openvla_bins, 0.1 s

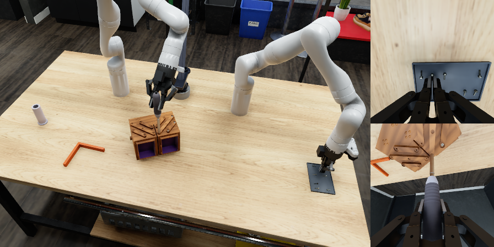R -109 -79 1130, -29 95 12, 90 31 -31, 29. L 591 190 1262, -1 71 70, -18 69 -70, 2. Camera 1046, 1 -71 -70

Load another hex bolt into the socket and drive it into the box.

129 129 129 128 128 128 0 128 128 128 128 128 128 0
